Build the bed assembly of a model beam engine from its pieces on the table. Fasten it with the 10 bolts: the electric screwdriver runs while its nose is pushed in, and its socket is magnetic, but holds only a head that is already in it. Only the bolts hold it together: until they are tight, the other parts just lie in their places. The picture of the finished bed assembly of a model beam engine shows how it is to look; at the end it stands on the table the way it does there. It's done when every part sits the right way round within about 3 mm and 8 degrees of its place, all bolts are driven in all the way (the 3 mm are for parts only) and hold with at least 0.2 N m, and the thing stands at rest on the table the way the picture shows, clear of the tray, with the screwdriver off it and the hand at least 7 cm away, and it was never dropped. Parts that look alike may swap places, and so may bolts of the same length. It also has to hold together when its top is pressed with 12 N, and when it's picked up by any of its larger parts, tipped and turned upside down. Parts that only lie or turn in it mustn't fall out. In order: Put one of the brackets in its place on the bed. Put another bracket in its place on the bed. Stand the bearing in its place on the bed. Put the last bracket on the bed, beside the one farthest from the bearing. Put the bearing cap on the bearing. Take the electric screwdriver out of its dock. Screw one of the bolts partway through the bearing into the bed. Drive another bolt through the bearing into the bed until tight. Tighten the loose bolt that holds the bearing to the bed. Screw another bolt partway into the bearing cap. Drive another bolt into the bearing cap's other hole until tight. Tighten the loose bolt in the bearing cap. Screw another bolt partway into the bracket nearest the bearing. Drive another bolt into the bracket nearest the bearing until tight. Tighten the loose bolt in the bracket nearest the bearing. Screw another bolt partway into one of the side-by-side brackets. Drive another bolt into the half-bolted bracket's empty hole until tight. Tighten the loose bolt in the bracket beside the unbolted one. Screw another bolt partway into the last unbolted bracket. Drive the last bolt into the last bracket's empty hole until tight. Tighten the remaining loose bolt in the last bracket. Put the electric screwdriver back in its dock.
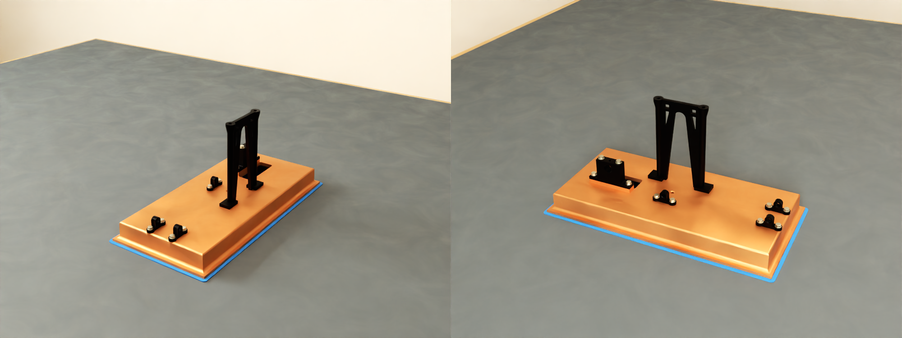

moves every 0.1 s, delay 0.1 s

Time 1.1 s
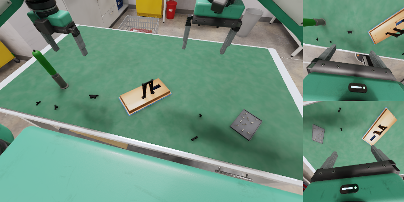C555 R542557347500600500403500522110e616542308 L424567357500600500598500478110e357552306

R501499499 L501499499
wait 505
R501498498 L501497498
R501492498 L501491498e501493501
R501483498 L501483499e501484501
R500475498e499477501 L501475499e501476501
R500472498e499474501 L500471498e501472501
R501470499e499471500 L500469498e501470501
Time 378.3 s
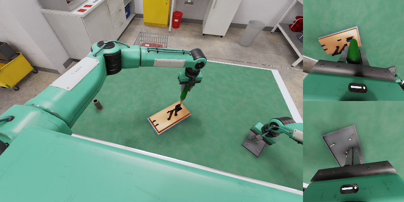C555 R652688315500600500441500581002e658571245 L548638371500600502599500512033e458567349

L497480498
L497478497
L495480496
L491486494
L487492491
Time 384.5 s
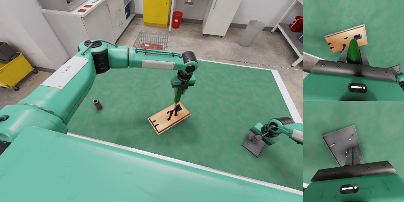C555 R652688315500600500441500581002e658571245 L539637365500600502599500512033e447568351

L498502500
hold
L497501500
hold
L498502499
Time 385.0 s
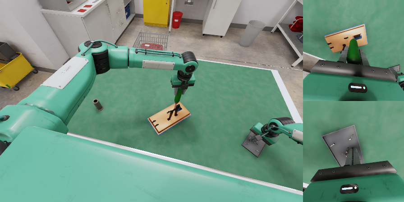C555 R652688315500600500441500581002e658571245 L539638365500600502599499512033e447568351

hold
hold
hold
hold
hold
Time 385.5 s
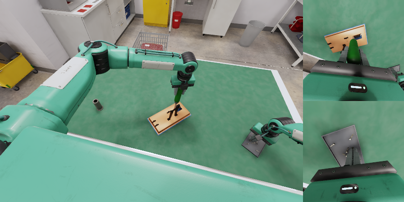C555 R652688315500600500441500581002e658571245 L539638365500600502599499512033e447568351

hold
L498502499
L498503499
hold
hold
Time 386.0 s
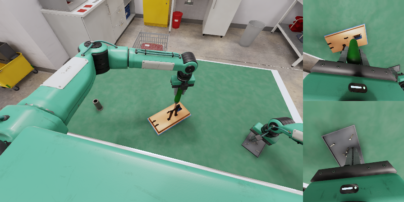C555 R652688315500600500441500581002e658571245 L539638365500600502599499512033e447568351

hold
hold
hold
L498502499
L499503499
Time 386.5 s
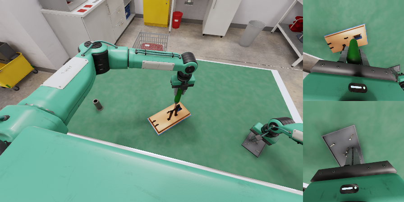C555 R652688315500600500441500581002e658571245 L539638365500600502599499512033e447568351

hold
hold
L498502499
hold
hold
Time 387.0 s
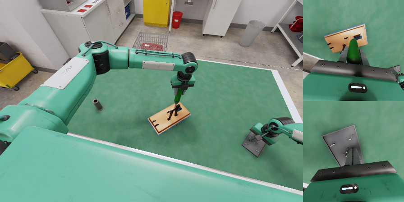C555 R652688315500600500441500581002e658571245 L539639365500600502599500512033e447568351

L498503500
L499503499
hold
L498503499
L498503499
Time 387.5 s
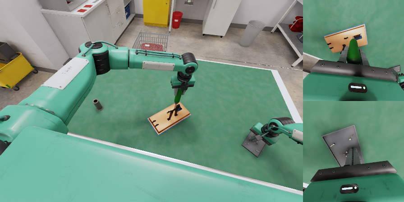C555 R652688315500600500441500581002e658571245 L539639365500600502599500512033e447569351

hold
hold
hold
hold
hold
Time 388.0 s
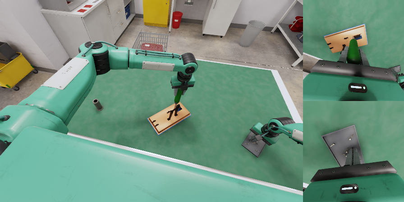C555 R652688315500600500441500581002e658571245 L539639365500600502599500512033e447569351

hold
L499503500
hold
hold
L498503499
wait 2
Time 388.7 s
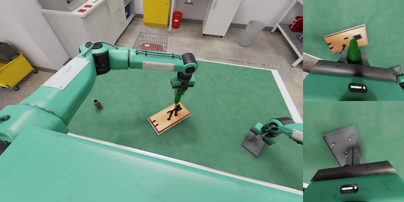C555 R652688315500600500441500581002e658571245 L539639365500600502599500512033e447569351

hold
hold
hold
hold
hold
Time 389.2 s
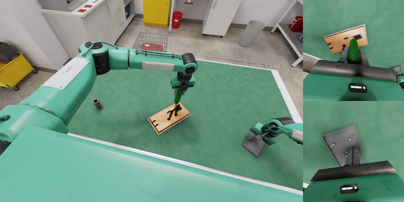C555 R652688315500600500441500581002e658571245 L539639365500600502599500512033e447569351

hold
hold
hold
hold
hold
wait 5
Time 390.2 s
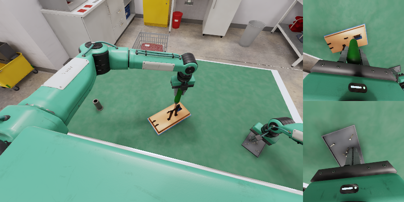C555 R652688315500600500441500581002e658571245 L539639365500600502599500512033e447569351

hold
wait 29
R499495500 L499502499
R498486500 L499499499
R491477500500501501500 L499495500
R475475503501505502500 L498492499e501494501
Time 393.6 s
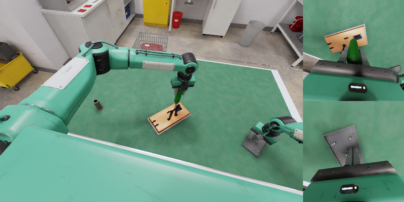C555 R652685315500600500441500581002e658570244 L539639364500600502599500512033e447569351

R458477506502508504500 L497490499
R448480507502510506500 L498485499
R446483506502511507500 L498483498
R446486506502512508500 L499482498
R447488506502514509500 L498480499
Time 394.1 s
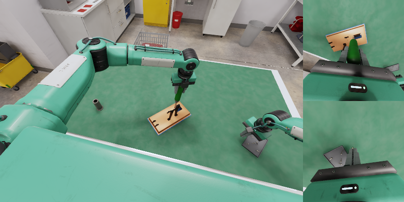C555 R627674318490599505458492590002e659568243 L538632364500600502599500512033e446565351

R446487506502515510500 L497477501499501498500
R444486506502516511500e498503510 L494474502497502496500
R443486506501517512500 L487468504493505492500e477493502
R445487507500517513500 L480465506489507487500
R444488505499517513500 L475467504488509483500
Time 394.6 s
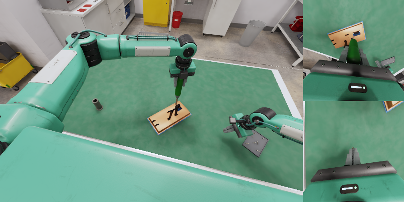C555 R599666322473595512488484598002e658569247 L534617366511599492599489506033e436560352

R444488503499517513500 L472475499489510480500
R444488505499518513500e493509516 L471481492491510478500
R445488507498517514500 L471488485493509478500
R445488509498516514500 L472494477496508478500
R446489508497515513500 L474500473498507479500
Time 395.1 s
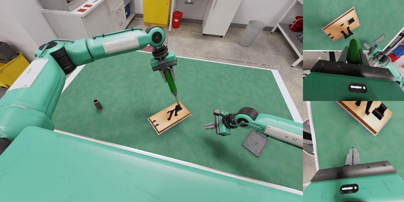C555 R571662325456587519522489597002e655575254 L521610361544586475588453493033e408570345

R446486507497514512500e488515522 L476504471500506481500
R449485507497512510500 L480507471501505484500
R455484507498510508500 L486511473502504488500
R463484507499507506500 L492511477502503491500e479512485
R474485506 L495510482501502494500
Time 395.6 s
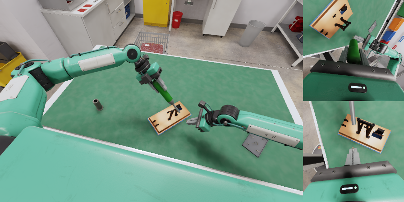C555 R547654329446580525541499591002e649582264 L512615347563573472572432485033e390580333

R484486504500501502500e494499513 L497508487501501496500
R493492502
hold
hold
R501498498 L500498499
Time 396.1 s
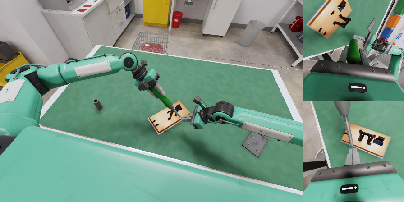C555 R542651331445580525542500591002e648582267 L511617344565571473570430484033e387581331

L500498499499500499500
R500499499
hold
hold
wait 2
L499498498
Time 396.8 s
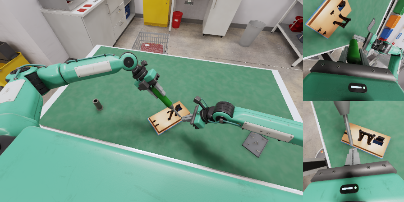C555 R542651331445580525542500591002e648582267 L512617344565571472570430484033e387581331

hold
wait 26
R499498499
R497496499
R496495499
R496495499
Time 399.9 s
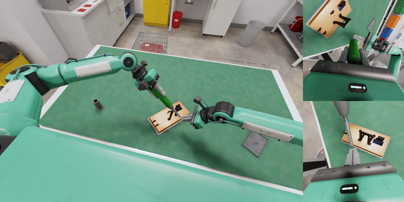C555 R542650331445580525542500591002e647582268 L511617344565571472570430484033e387581331

R497496500
R497498500
R498498500
R498497500
hold
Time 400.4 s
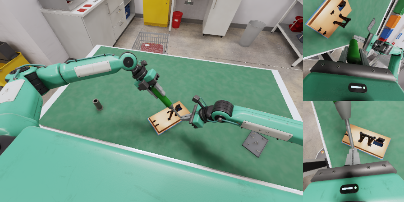C555 R541649331445580525542500591002e647582268 L511617344565571472570430484033e387581331

R498497500
hold
R497498500
L501500498
hold
hold
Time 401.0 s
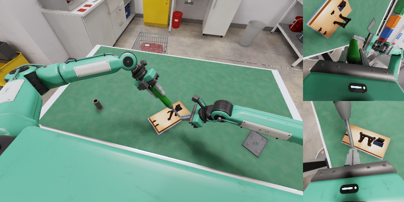C555 R541649331446580525542500591002e647582269 L511617344565571472570430484033e387581331

R497497499
R496497500
R496496500
hold
R496495501
R496494501
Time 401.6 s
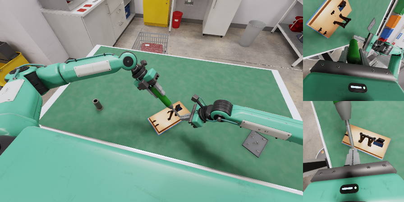C555 R540649331446580525542500591002e646582269 L511617345565571472570430484033e387581331

R495494500
hold
R497495500
hold
R498496500
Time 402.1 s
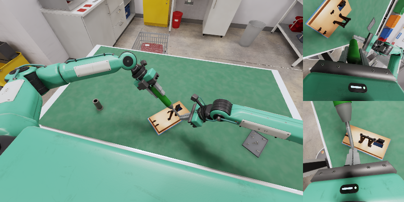C555 R540648331446580525543500591002e646582270 L511617344565571472570430484033e387581331

R497498500
R498499499
R499500498
R500501498
R500501498
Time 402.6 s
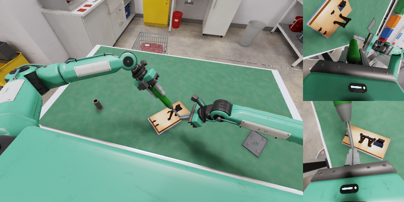C555 R540649331445580525542500591002e646582269 L511617344564571472570430484033e387581331

hold
hold
hold
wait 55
R499500499500500500514
R499500499500500500513
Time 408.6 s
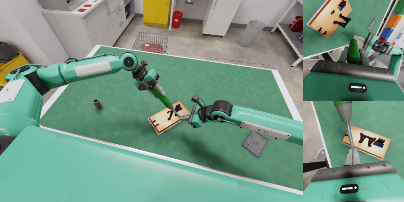C555 R540649331445580525542500591002e646583269 L511617344564571472570430484033e387581331

hold
hold
R502498498 L498496500
R511491495 L495489504500500501500
R522486491499502500500 L495482510500499503500
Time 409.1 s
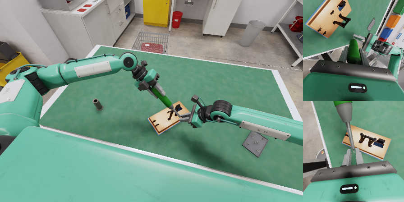C555 R540649331445580525542500591015e648582267 L511617344565571472570430484033e387581331

R537491487495510500500 L507480520500498509500
R548500485490518500503e519484465 L522483527501497515500
R552508487486524501500 L532488529502495521500
R552510490485527501496 L536494527503492524500
R547512491484529501500 L537499522506489525500
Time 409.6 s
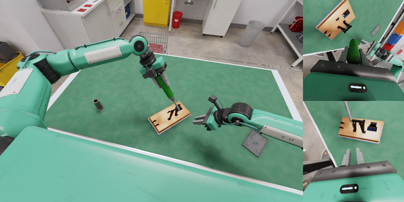C555 R562648325452583527565514575018e656575250 L519610357546586476586451488033e408569345

R543512491485529500495 L538503518508487524500e573469522
R541512490485530500500e505493482 L537509513510486523500
R541511490486530500500 L534515509511486522500
R541510492486531500500 L529521506511488518500
R539510492487530500500 L521526504508491512500
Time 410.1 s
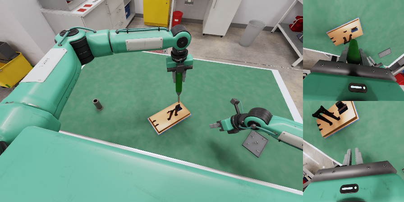C555 R584655321465590526592529525013e659571239 L537615365509600497599491506033e443557352

R537509492487531500503 L511523502505495506500
R535510492487531499500 L502517500
R535510492488531499495 L498508499
R537510493489532499494
R538510493489532499500e501496497
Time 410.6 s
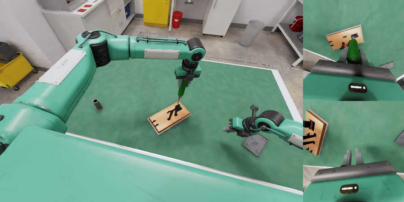C555 R605660318479596520590527465009e660570233 L542624366501600503599499512033e449560351

R537510494489531499500
R539509493490531498500
R540510491491532497500
R542510490491532497500
R544512490491532497503
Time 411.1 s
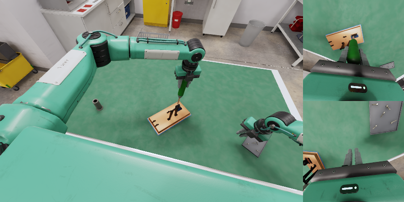C555 R625666314490599511556515418010e660569230 L542625366501600503599499512033e449560351

R548515490492531496503
R548518490493529496496
R541523491494524497500
R530526493496517497500
R515524495498508498500e497509512
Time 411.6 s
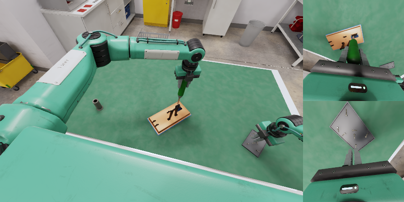C555 R647675310498600502513502401007e660571231 L542625366501600503599499512033e449560351

R505518497
R499508499
R499502499
hold
hold
